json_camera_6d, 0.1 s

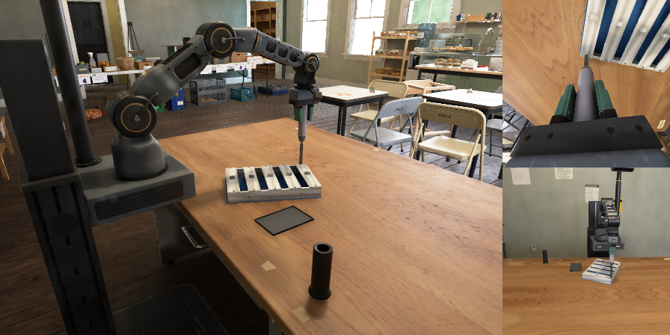R 188 -182 1195, 2 92 39, -88 20 -42, 30. Base. Camera 514, -2 -92 -38
{"arm": {"position": [0.188, -0.182, 1.195], "rotation": [0.468, 0.339, -0.816, -0.884, 0.197, -0.424], "gripper": 0.030}, "base": [0.000, 0.000, 0.000]}

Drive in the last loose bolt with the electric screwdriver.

{"arm": {"position": [0.188, -0.178, 1.197], "rotation": [0.467, 0.340, -0.817, -0.884, 0.197, -0.424], "gripper": 0.001}, "base": [0.000, 0.000, 0.000]}
